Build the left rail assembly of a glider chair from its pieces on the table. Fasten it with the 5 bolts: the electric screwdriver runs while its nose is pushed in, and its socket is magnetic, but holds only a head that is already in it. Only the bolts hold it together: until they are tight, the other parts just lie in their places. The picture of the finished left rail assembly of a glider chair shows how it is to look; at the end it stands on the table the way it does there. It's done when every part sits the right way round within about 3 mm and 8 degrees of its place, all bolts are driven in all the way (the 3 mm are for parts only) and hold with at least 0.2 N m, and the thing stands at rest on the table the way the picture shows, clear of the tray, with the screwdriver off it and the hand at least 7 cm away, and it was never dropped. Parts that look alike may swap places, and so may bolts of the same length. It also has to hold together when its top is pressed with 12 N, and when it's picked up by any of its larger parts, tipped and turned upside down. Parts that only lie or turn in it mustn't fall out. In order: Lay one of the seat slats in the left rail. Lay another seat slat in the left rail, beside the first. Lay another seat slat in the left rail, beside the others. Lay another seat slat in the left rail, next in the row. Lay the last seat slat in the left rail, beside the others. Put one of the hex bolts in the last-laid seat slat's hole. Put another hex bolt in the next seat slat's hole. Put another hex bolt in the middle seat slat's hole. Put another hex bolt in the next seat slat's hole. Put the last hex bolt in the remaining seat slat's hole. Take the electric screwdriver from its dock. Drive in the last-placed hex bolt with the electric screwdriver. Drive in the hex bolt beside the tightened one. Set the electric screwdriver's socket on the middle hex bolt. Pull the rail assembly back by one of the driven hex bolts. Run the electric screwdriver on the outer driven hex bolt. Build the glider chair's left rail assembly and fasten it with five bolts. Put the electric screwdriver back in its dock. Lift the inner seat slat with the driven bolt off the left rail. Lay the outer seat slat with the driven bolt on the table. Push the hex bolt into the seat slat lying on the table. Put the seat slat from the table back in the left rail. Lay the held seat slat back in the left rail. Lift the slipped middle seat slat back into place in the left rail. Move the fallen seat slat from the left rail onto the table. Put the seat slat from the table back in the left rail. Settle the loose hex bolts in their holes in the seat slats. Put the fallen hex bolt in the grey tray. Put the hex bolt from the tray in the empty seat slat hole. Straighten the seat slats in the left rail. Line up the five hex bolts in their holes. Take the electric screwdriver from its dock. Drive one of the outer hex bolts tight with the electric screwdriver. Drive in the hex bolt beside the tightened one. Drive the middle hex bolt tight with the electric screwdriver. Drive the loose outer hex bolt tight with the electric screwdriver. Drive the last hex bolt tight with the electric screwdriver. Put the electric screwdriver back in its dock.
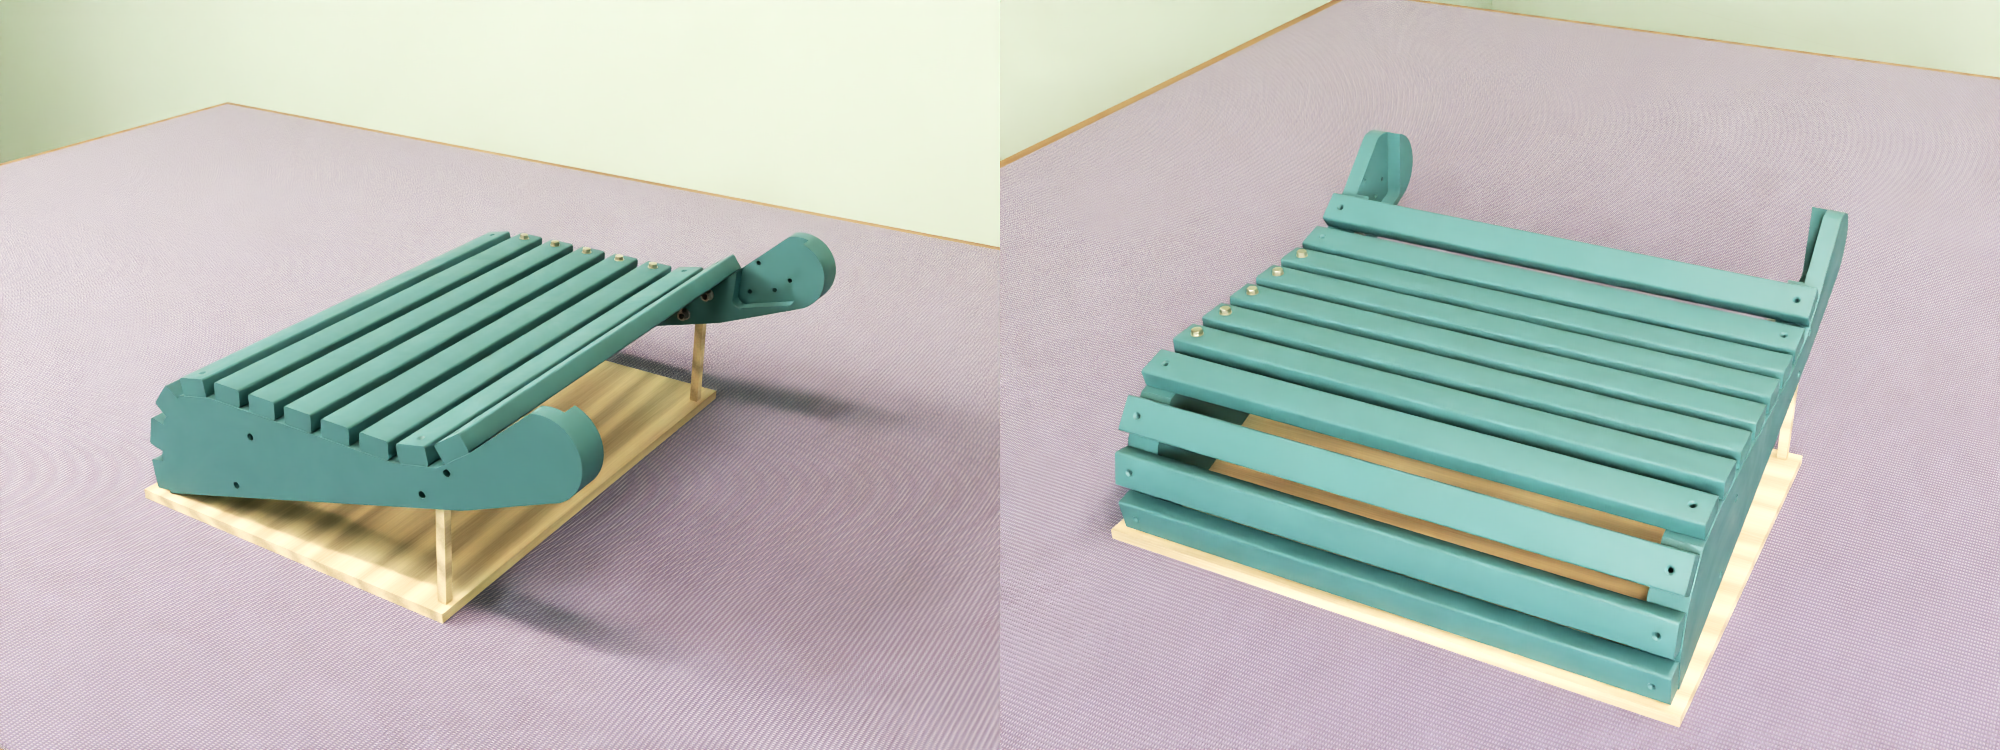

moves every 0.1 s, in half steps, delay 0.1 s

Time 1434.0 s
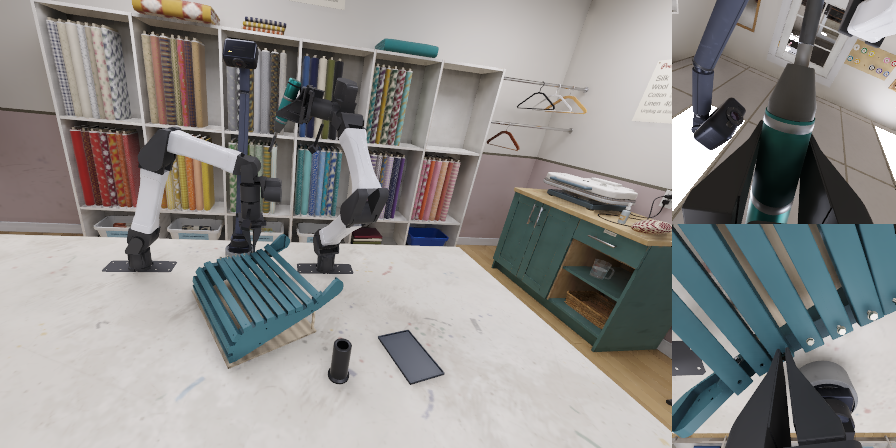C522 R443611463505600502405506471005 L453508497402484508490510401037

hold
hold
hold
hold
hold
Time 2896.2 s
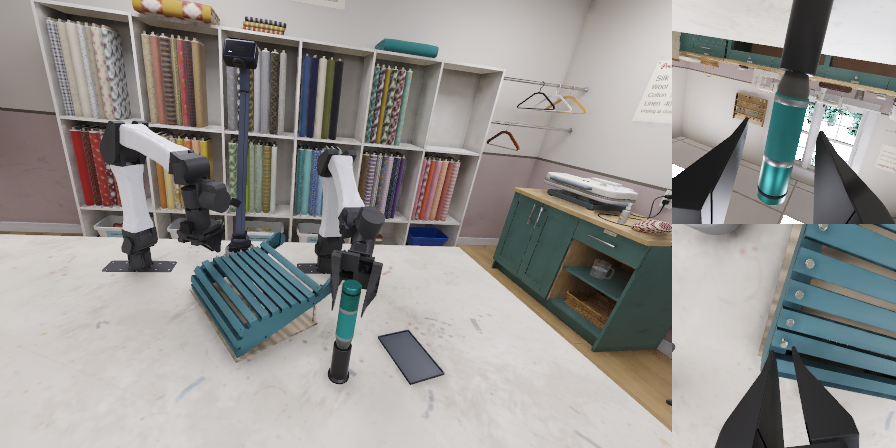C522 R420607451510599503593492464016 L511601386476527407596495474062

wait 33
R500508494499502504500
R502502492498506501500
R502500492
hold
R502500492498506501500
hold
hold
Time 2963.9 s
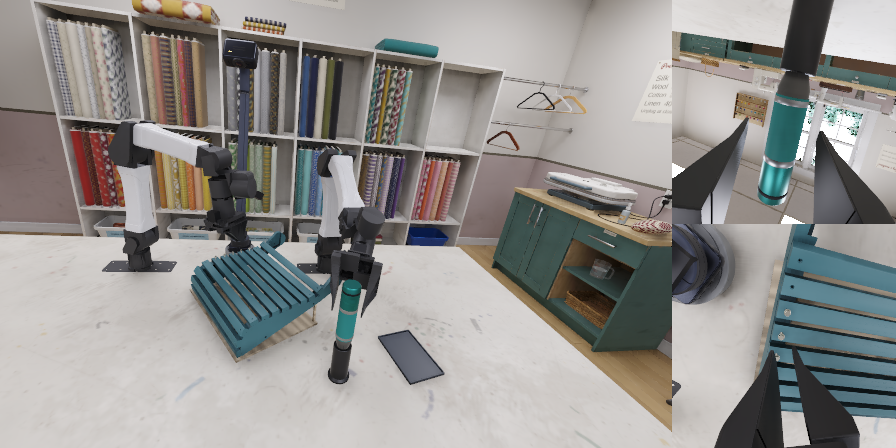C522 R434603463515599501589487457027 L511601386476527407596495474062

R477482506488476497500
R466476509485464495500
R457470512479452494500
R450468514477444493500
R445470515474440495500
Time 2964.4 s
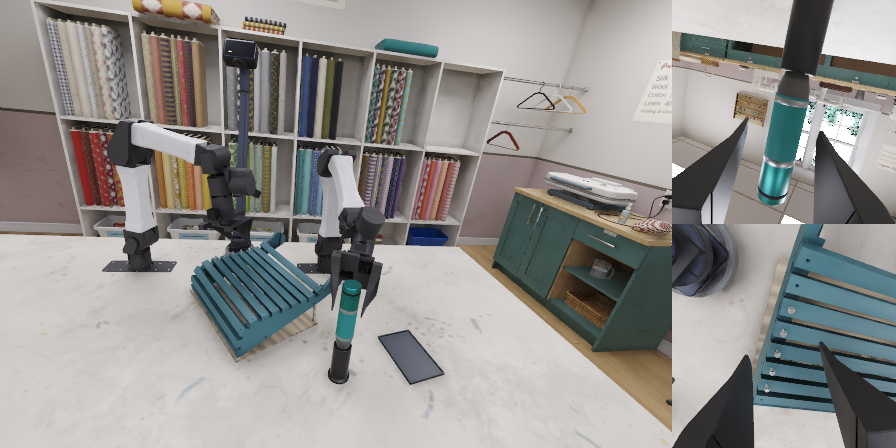C522 R432601464517599499592483465062 L511601386476527407596495474062

R444476515472436496500
R442482514471436498500
R440484512469434499500
R439486509468434501500
R438486507468436501500
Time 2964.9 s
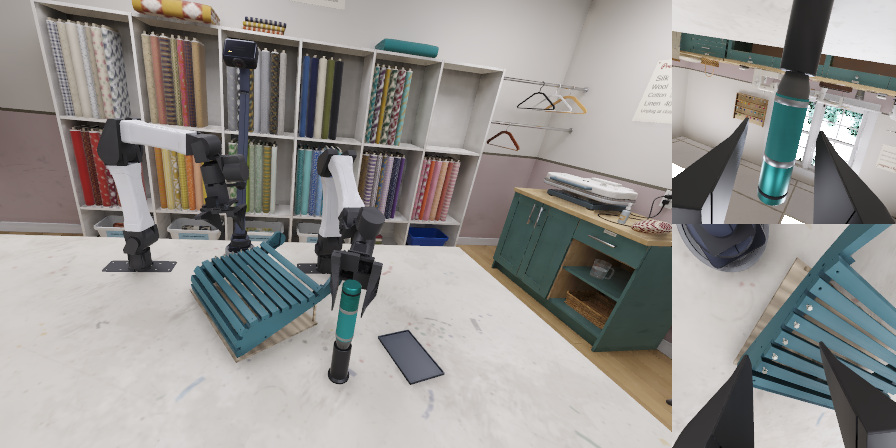C522 R426595467524597493597475496062 L511601386476527407596495474062

R436488504468436503500
R435492502467436505500
R435494500467436507500
R435496500467436507500
R434498497466436509500
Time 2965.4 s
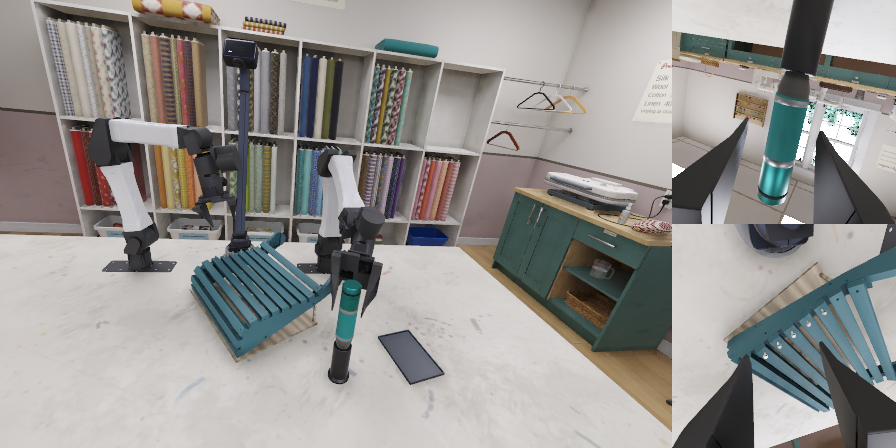C522 R419592468530595487592475530062 L511601386476527407596495474062

R435500495466436509500
R436500492466436511500
R436500490466438511500
R439502488465438513500
R441502487463438514500
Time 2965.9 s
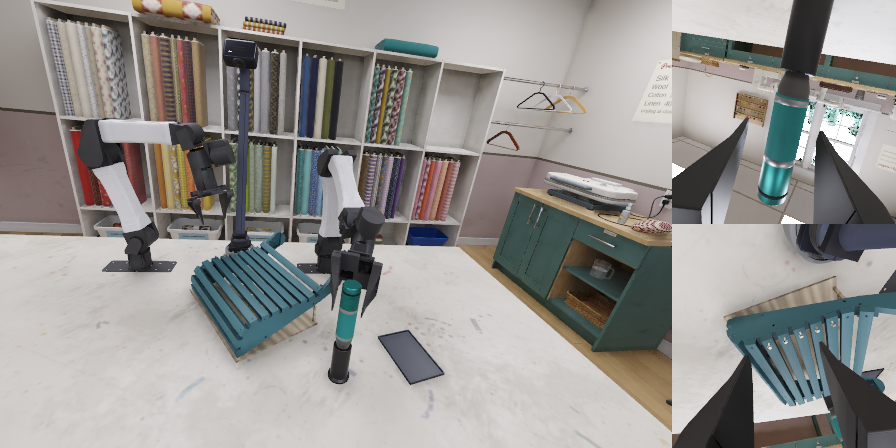C522 R411591469534593482578483561062 L511601386476527407596495474062

R444504486463438514500
R446506484462438516500
R449508481462440516500
R450508479462440516500
R453506476461440518500
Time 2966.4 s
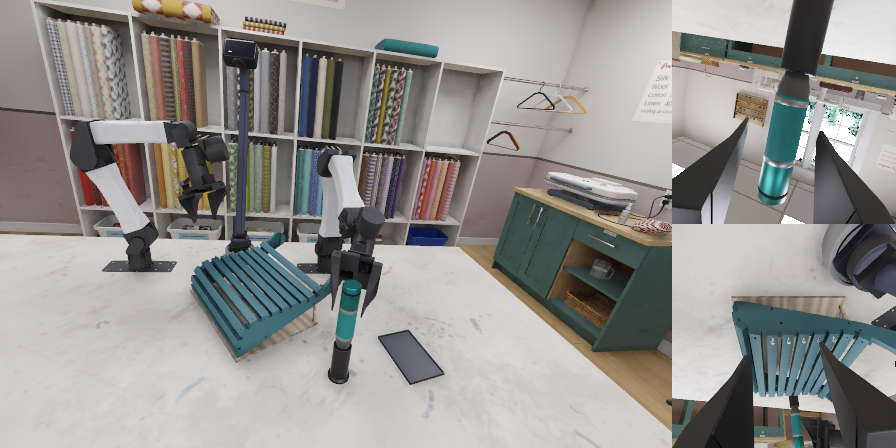C522 R405591469536591478555498583062 L511601386476527407596495474062

R455506474461440518500
R457504471461440520500
R459504469461442520500
R462506468461442520500
R463506468460442522500
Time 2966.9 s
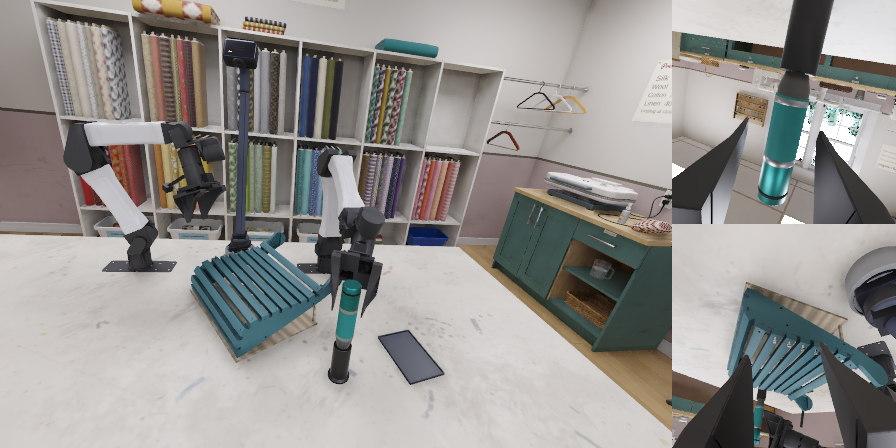C522 R399591467537589474527516595062 L511601386476527407596495474062

R468504468460442522500
R470504468460442524500
R474502467460444524500
R476502468460444524500
R480502469460444524500
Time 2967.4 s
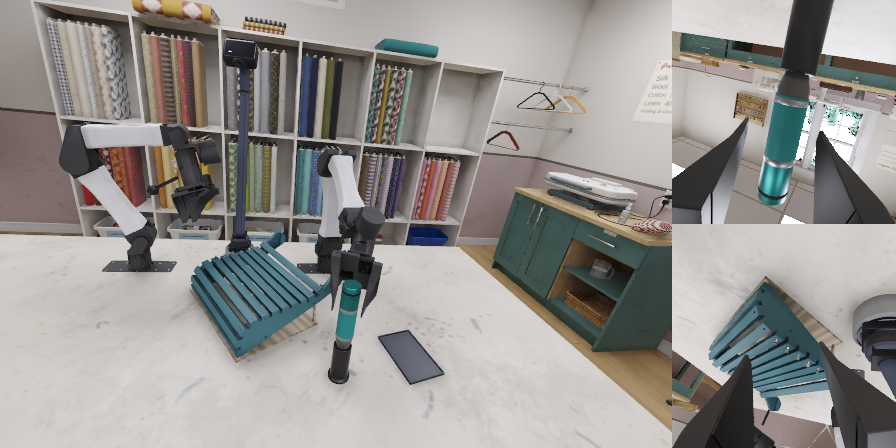C522 R396592464538588470497534594062 L511601386476527407596495474062

R482502470457444525500
R486502471457444527500
R490502472456446529500
R494502471456446529500
R496502472456448531500
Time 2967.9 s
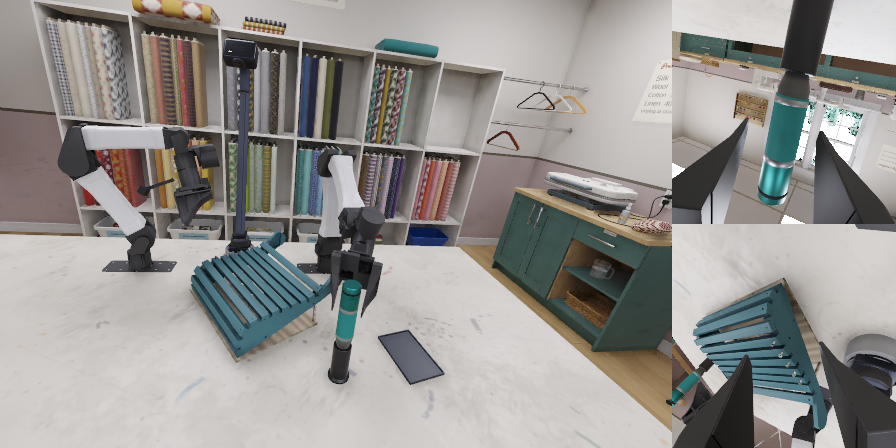C522 R394593462537586464468548582062 L511601386476527407596495474062

R499502475454448530500
R501502475453448532500
R504500478453448532500
R506498479453448532500
R510498480452450534500
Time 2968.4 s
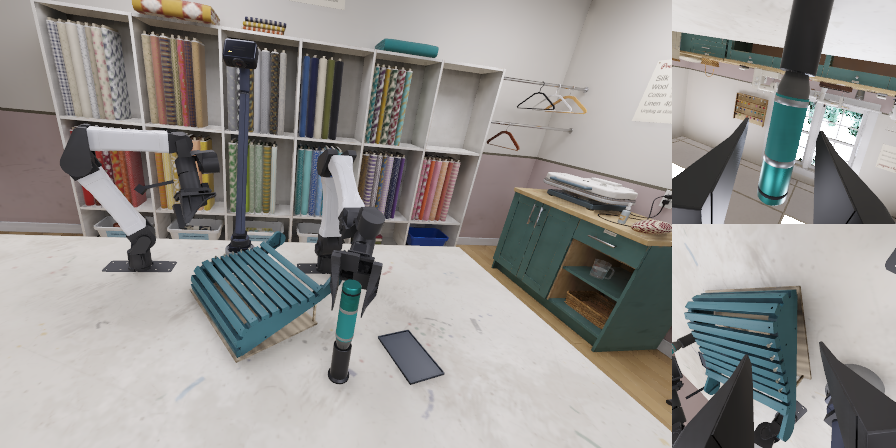C522 R394593460537583458442556560062 L511601386476527407596495474062

R511496483452450534500
R513498485452452536500
R514498487452452536500
R518498489452452536500
R519498491450454535500
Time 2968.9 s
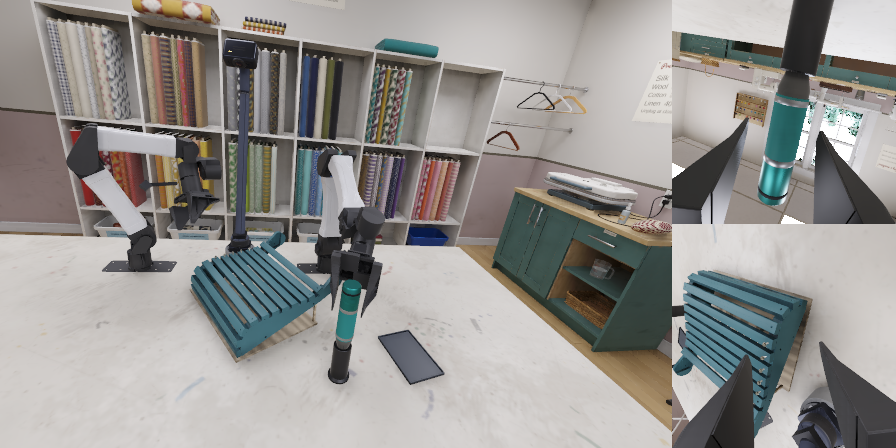C522 R396593458536579450422555531062 L511601386476527407596495474062

R521498494450454535500
R524496497450454535500
R523498499449454537500
R525498501449456537500
R527498502449456537500
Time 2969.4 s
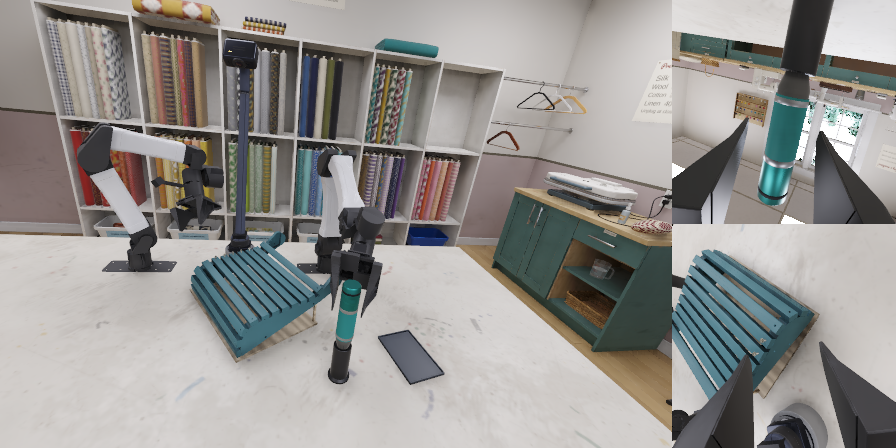C522 R399594459535573442410544501062 L511601386476527407596495474062

R528500504449458539500
R529502507449458539500
R529504508449460539500
R530506513449460539500
R531510515449462539500
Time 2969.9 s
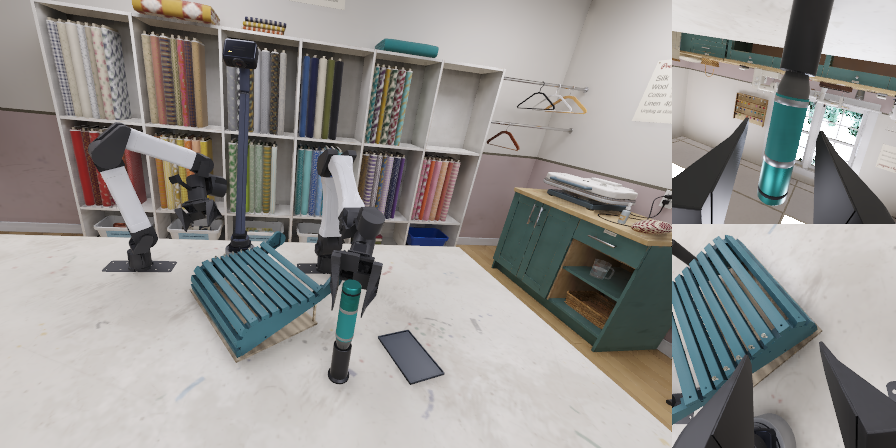C522 R403595460535566433406524475062 L511601386476527407596495474062

R532512518449462539500
R534514518451462538500
R534516520451464538500
R535518523454464536500
R536522525454466535500
